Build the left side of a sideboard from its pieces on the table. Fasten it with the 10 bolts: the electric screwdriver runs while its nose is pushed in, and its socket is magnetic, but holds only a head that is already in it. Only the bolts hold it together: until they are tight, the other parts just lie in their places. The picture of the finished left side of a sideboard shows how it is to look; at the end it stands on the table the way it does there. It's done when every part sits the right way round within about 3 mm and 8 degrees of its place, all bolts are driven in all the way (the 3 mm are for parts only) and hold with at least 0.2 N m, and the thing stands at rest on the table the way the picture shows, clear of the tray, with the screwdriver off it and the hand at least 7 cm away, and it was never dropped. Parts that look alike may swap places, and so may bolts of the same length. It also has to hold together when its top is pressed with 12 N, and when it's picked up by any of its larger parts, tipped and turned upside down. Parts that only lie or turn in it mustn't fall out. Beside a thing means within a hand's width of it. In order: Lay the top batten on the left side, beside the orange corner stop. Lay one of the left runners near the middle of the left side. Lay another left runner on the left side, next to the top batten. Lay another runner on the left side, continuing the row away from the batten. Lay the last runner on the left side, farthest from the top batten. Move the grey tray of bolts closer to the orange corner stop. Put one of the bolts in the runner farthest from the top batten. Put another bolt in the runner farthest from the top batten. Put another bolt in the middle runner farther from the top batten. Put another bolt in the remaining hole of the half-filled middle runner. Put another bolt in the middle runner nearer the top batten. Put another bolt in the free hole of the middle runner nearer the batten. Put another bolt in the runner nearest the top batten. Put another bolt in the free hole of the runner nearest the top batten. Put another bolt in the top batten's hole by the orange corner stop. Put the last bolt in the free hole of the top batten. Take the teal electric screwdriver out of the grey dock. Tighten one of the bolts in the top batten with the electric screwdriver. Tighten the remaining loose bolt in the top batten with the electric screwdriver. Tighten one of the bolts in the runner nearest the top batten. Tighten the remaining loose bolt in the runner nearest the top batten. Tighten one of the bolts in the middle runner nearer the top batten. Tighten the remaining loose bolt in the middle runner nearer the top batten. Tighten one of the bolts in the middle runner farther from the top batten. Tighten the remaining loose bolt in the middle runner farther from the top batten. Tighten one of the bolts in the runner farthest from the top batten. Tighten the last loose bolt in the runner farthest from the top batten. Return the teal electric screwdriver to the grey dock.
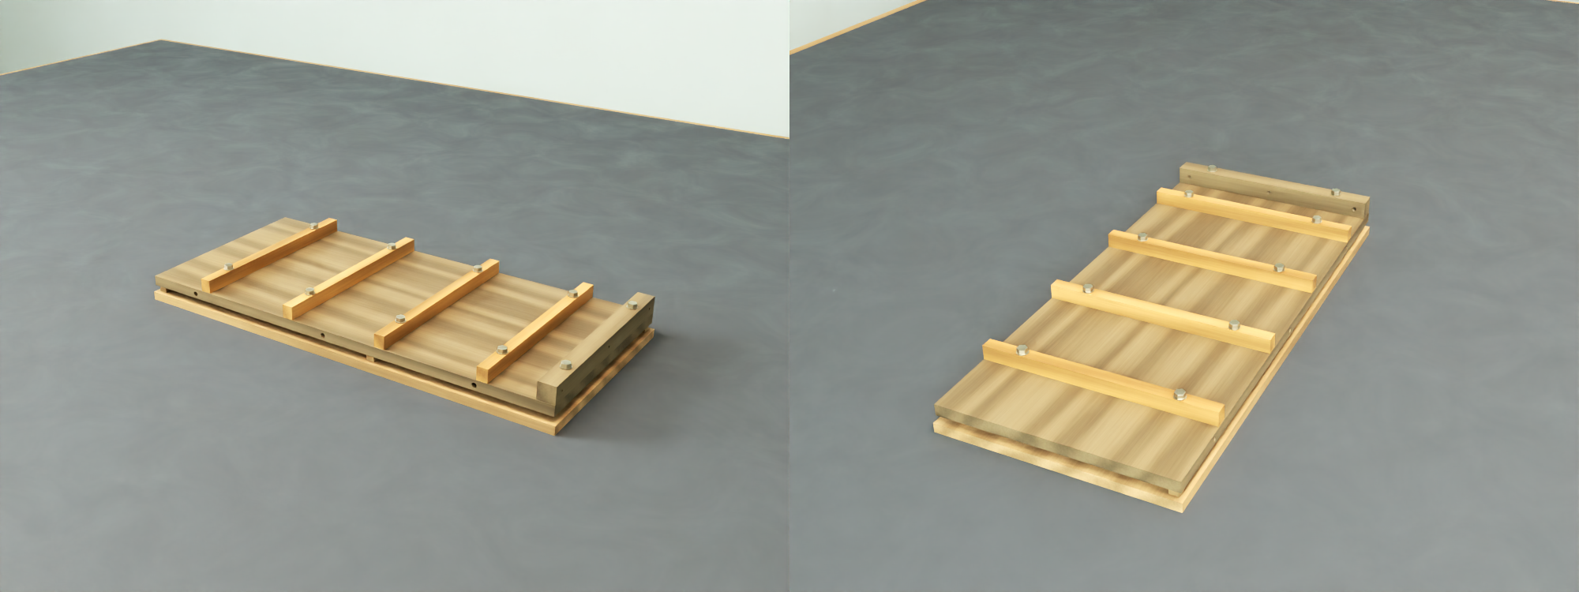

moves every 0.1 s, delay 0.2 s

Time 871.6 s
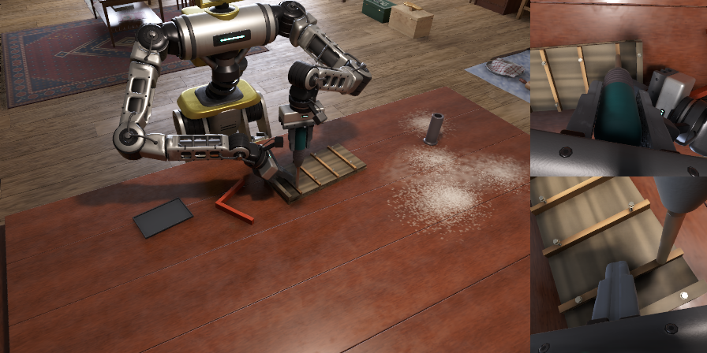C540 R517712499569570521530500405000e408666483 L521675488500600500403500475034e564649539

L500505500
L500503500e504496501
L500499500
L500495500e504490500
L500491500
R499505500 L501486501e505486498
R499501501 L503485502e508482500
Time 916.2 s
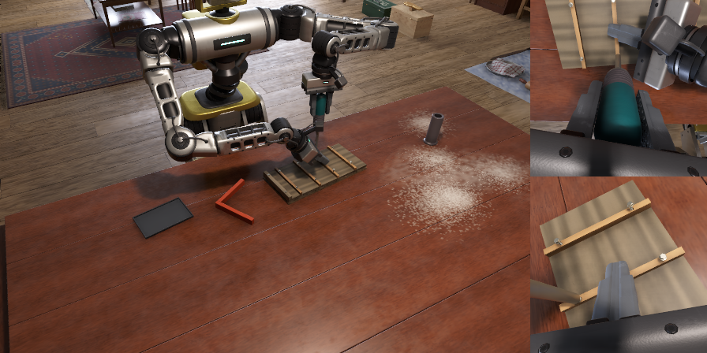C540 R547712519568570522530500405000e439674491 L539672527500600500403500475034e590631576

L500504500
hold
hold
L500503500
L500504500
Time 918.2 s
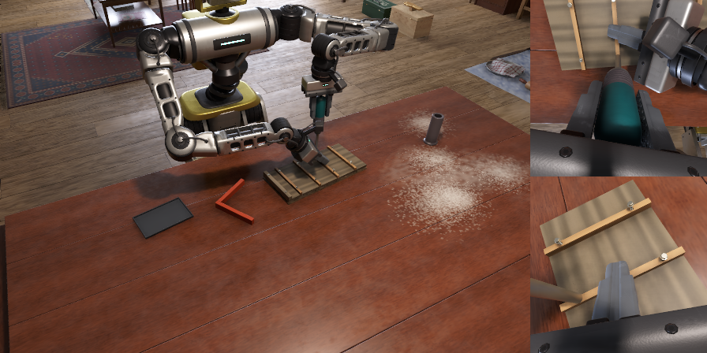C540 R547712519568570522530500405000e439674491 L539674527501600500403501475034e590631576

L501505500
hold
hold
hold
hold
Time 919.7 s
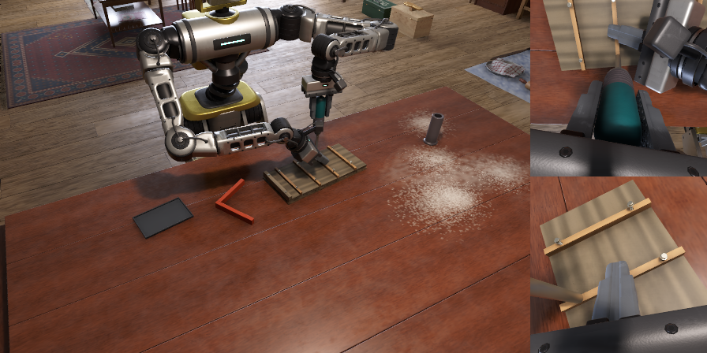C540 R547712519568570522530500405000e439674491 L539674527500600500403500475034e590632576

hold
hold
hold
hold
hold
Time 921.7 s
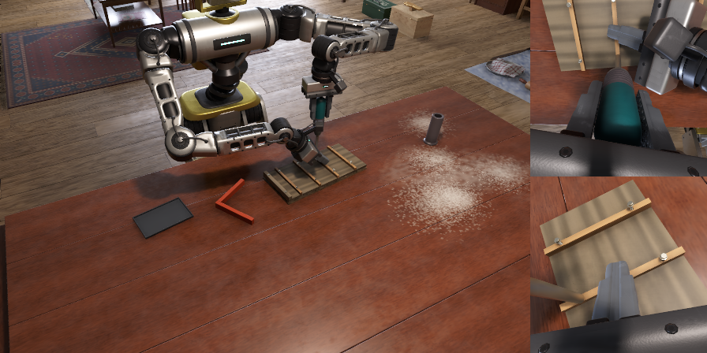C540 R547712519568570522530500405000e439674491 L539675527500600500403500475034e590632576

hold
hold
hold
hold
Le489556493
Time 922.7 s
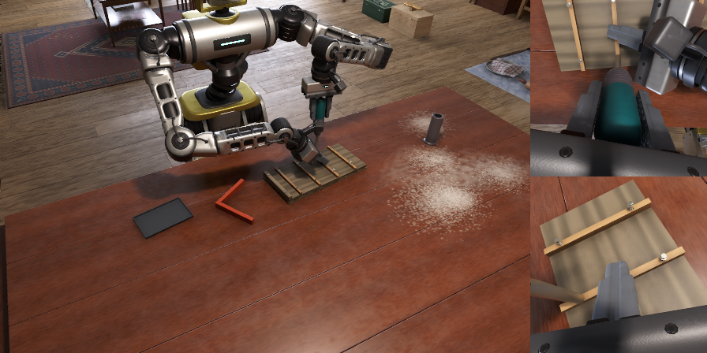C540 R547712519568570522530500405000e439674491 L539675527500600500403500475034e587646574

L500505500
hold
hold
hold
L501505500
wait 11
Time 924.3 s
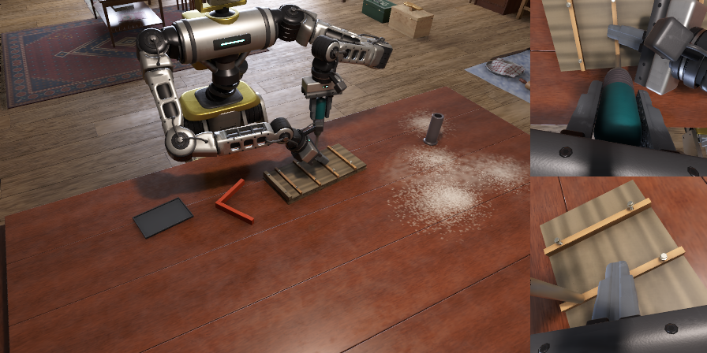C540 R547712519568570522530500405000e439674491 L539675527500600500403500475034e587646574

L500505500
hold
hold
hold
hold
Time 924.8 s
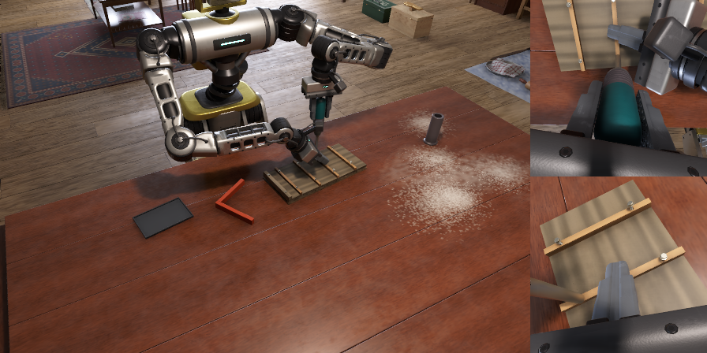C540 R547712519568570522530500405000e439674491 L539675527500600500403500475034e587646574

hold
hold
hold
hold
hold
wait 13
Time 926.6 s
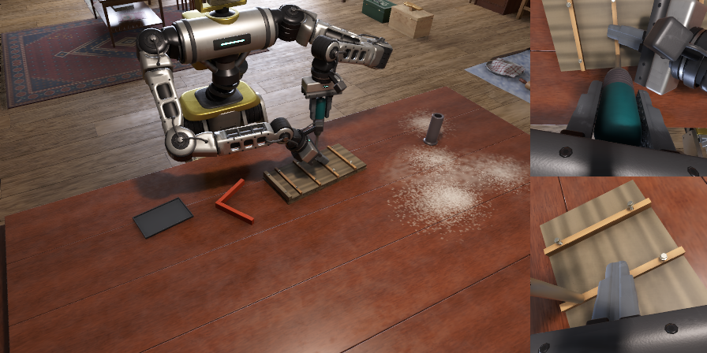C540 R547712519568570522530500405000e439674491 L539675527500600500403500475034e587646574

hold
hold
hold
hold
hold
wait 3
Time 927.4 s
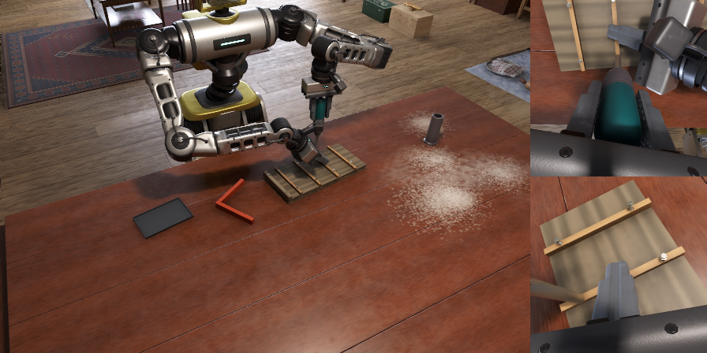C540 R547712519568570522530500405000e439674491 L539675527500600500403500475034e587646574

hold
hold
hold
hold
hold
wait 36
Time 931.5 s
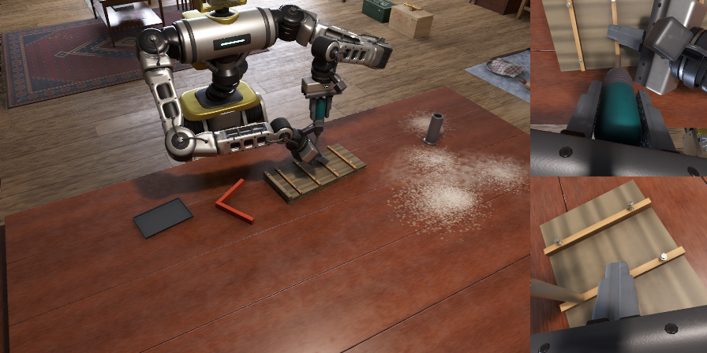C540 R547712519568570522530500405000e439674491 L539675527500600500403500475034e587646574

hold
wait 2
L500504500
L500502500
L500497501e502494502
L500493501
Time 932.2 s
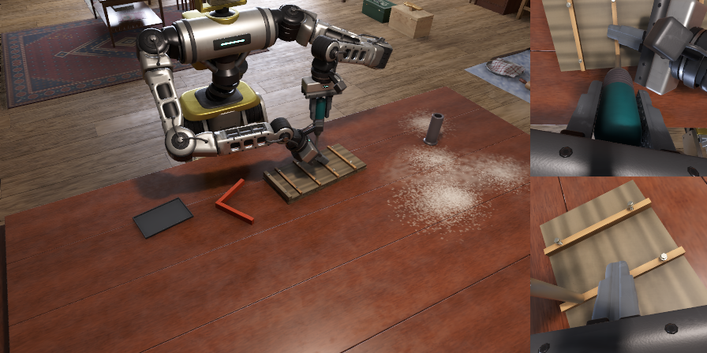C540 R547712519568570522530500405000e439674491 L539675527501600500403501475034e587646574

L500490500e503486500
L501485499e504481498
L506485496e505480500
L511488494e504481504
L521491489e504481509
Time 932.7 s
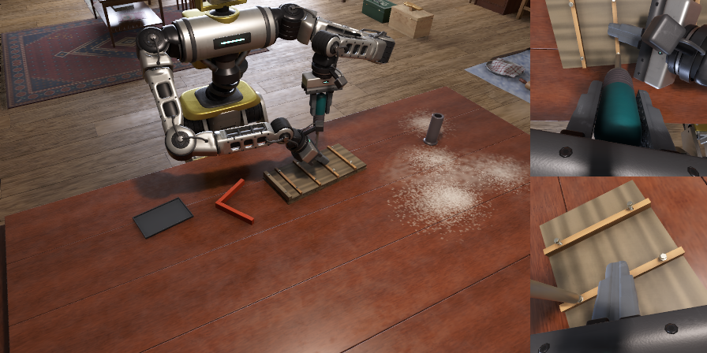C540 R547712519568570522530500405000e439674491 L539670527500600500403500475034e589638574

L528494484e504480511
L528497478e502485503
L523499471
L512500468
L502501469
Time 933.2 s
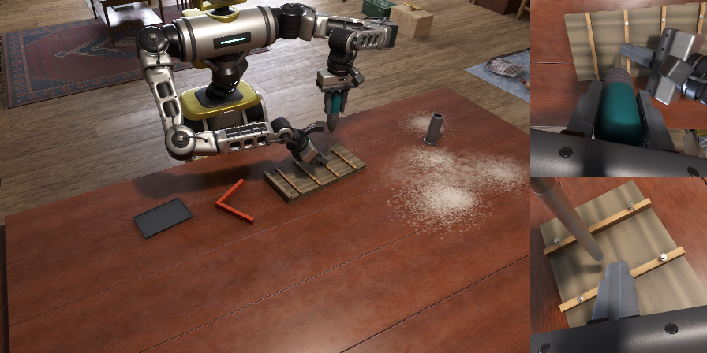C540 R547712519568570522530500405000e439673491 L550667520500600500403500475034e590630577

R498506499 L497501475
L497501483
L498500492
L499499497
hold
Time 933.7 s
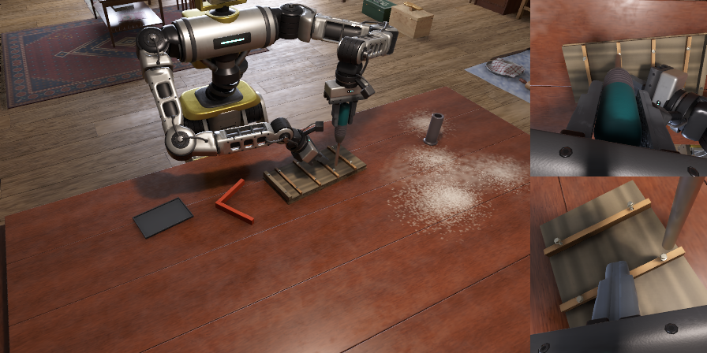C540 R547712519568570522530500405000e439673491 L552668506500600501403500475034e587631566

hold
hold
hold
hold
hold
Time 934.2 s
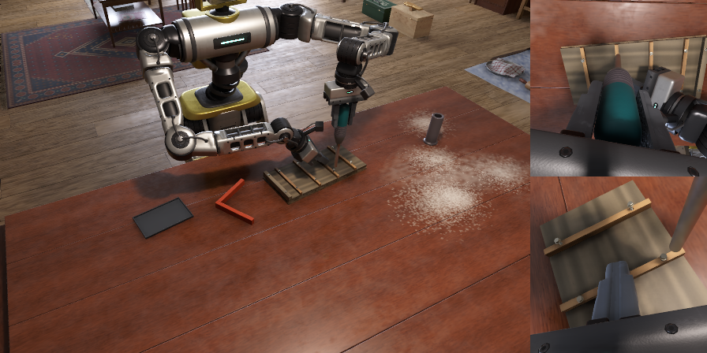C540 R547712519568570522530500405000e439673491 L552668505500600500403500475034e587631566

hold
hold
hold
hold
hold
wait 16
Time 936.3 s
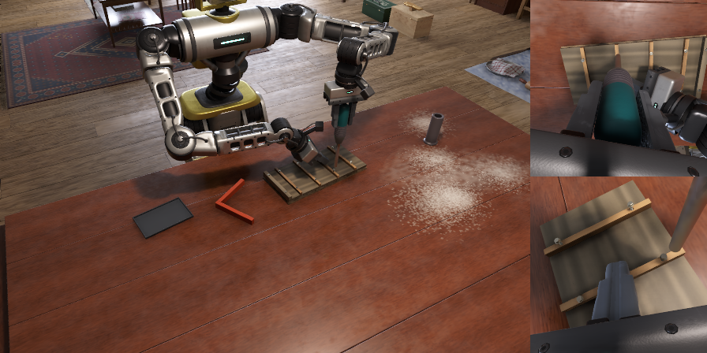C540 R547712519569570522530500405000e439673491 L552668506500600500403500475034e587631566

L500500500
L499504503
L499509506
L500509506
L500505503
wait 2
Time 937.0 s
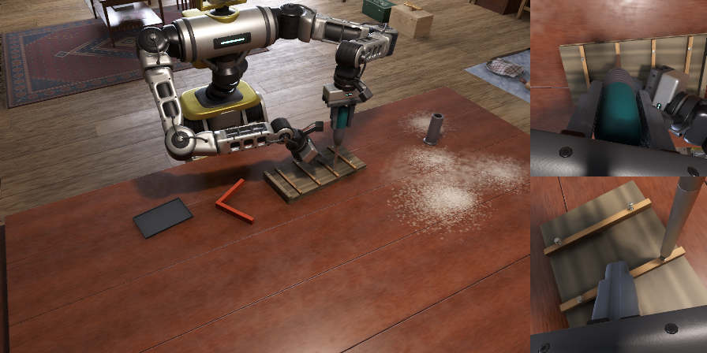C540 R547712519568570522530500405000e439673491 L551671507500600500403500475034e587632568

hold
hold
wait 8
L500501500
L500503500
L500505500
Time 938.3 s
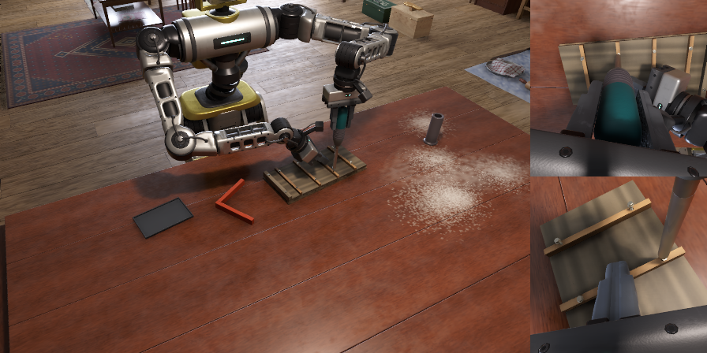C540 R547712519568570522530500405000e439673491 L551671508500600500403500475034e587632568

L500506499
L500507500
L501506500
hold
L501504500
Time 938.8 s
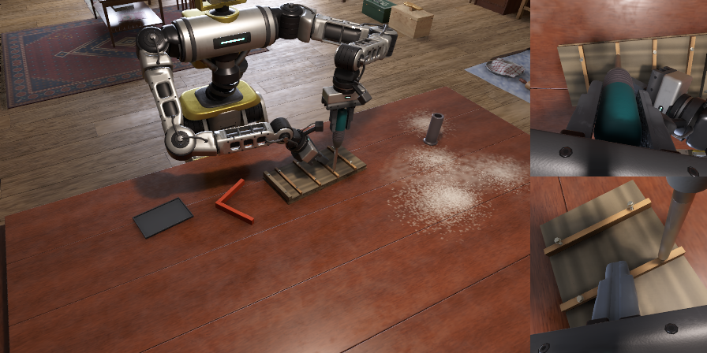C540 R547712519568570522530500405000e439673491 L551673507501600500403501475034e587633568

L500505500
L500506500
L500506500
L501506500
hold
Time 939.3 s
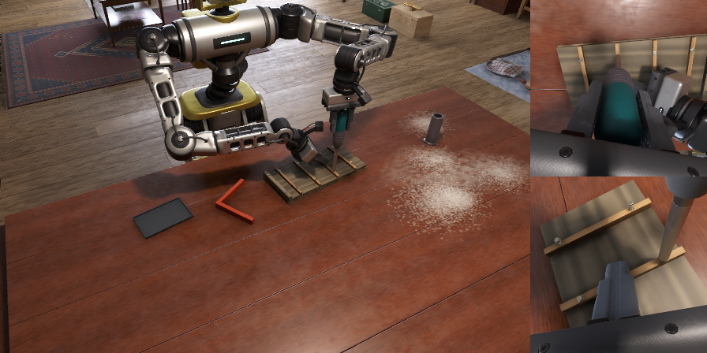C540 R547712519569570522530500405000e439673491 L551674507500600500403500475034e587633568

hold
L500506501
hold
L500505500
L501505500
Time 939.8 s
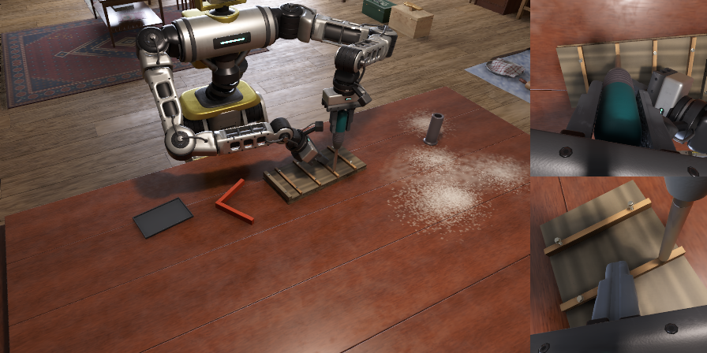C540 R547712519569570522530500405000e439673491 L551674507500600500403500475034e587634568

hold
hold
L500506500
hold
hold
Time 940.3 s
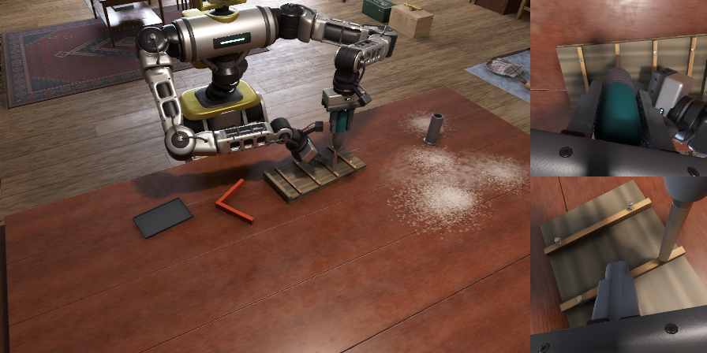C540 R547712519569570522530500405000e439673491 L551674507500600500403500475034e587634568

hold
hold
hold
hold
hold
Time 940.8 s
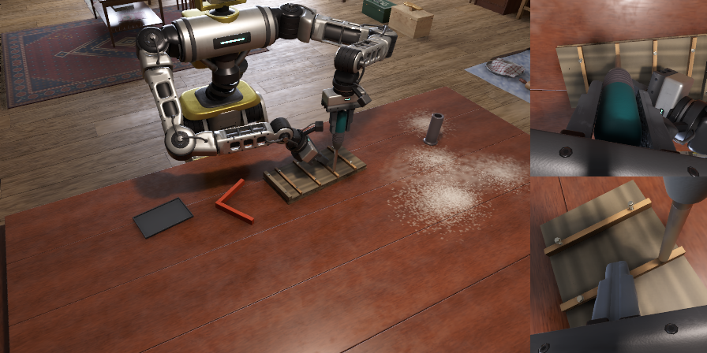C540 R547712519568570522530500405000e439673491 L551674507500600500403500475034e587634568

hold
hold
L501506500
hold
hold
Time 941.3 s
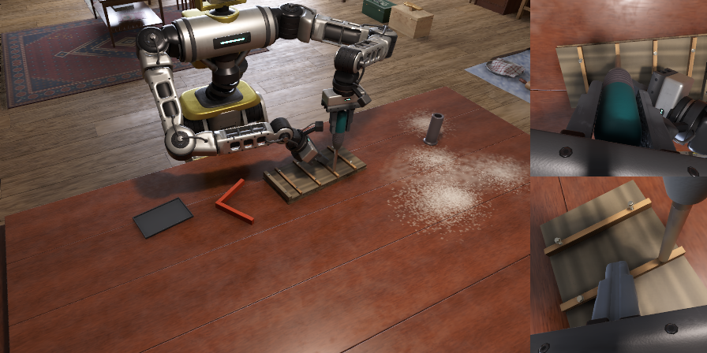C540 R547712519568570522530500405000e439673491 L551674507500600500403500475034e587634568

hold
hold
hold
hold
L500506501
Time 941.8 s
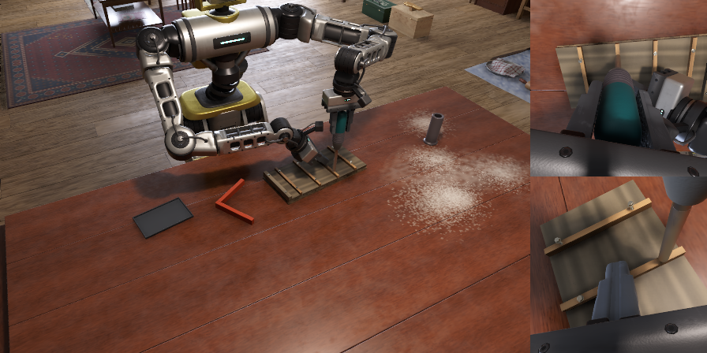C540 R547712519568570522530500405000e439673491 L551675507500600500403500475034e587634568

hold
hold
L501505500
hold
L501506500
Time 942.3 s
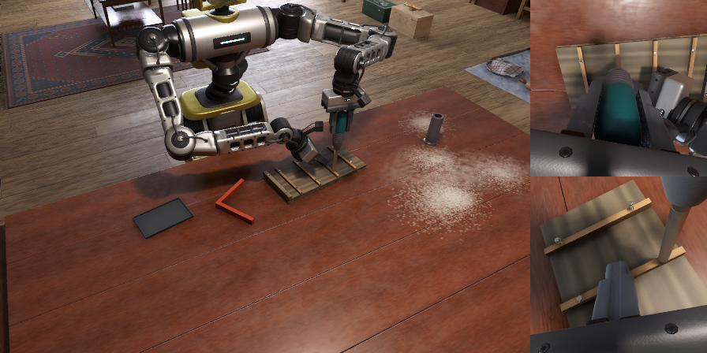C540 R547712519568570522530500405000e439673491 L551675507501600500403500475034e587634568

hold
hold
hold
L500506500
hold
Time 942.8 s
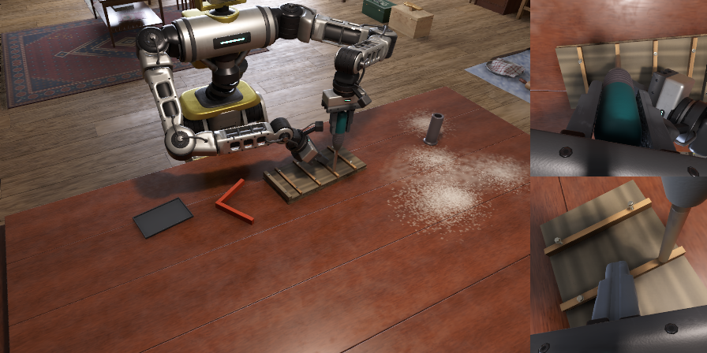C540 R547712519568570522530500405000e439673491 L551675507500600500403500475034e587634568

hold
hold
hold
L501506501
hold
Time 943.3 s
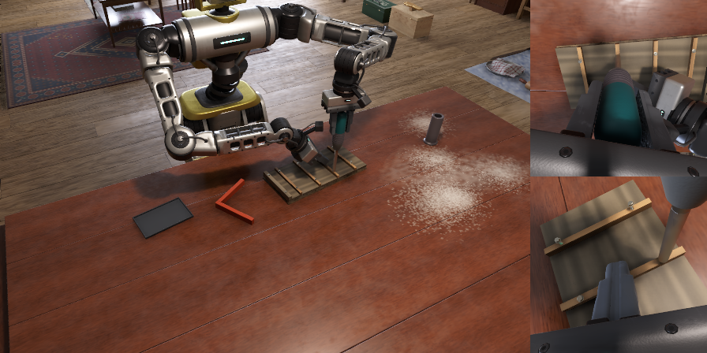C540 R547712519568570522530500405000e439673491 L551675507500600500403500475034e587634568

hold
L500506500
hold
hold
L501506500
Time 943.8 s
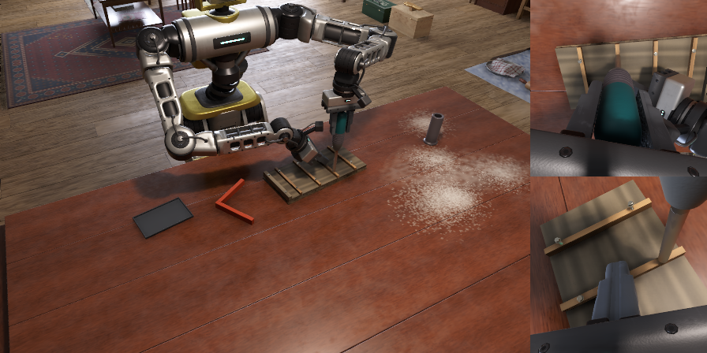C540 R547712519568570522530500405000e439673491 L551675507500600500403500475034e587634568

hold
L501507500
hold
hold
hold
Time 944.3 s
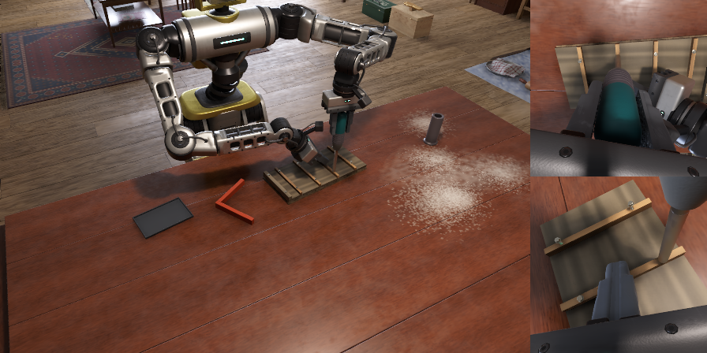C540 R546712519568570522530500405000e439673491 L551675507500600500403500474034e587634568

hold
hold
Le482565491
hold
L502507501
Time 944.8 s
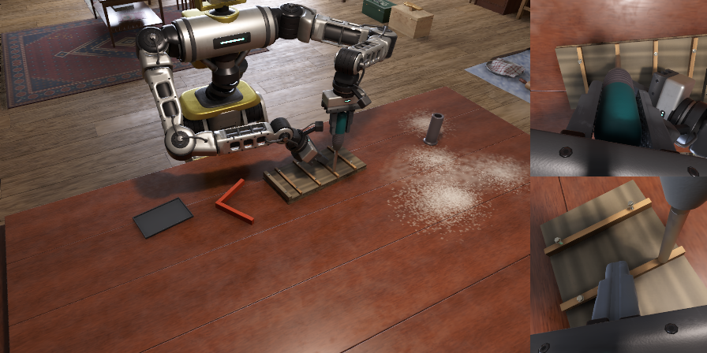C540 R546712519568570522530500405000e439673491 L551675507500600500403500475034e587634568

hold
hold
hold
hold
hold
hold
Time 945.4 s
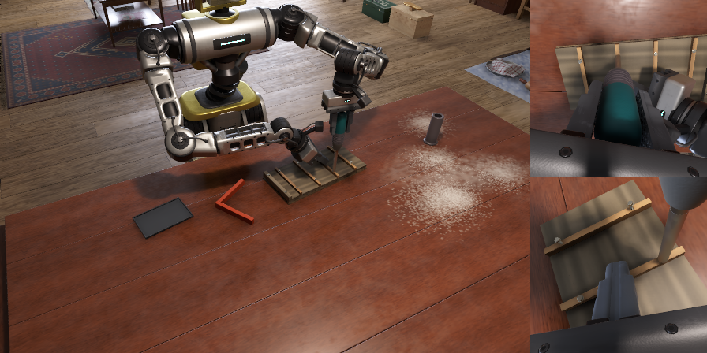C540 R546712519568570522530500405000e439674491 L551675507500600500403500475034e583650565

hold
hold
hold
hold
hold
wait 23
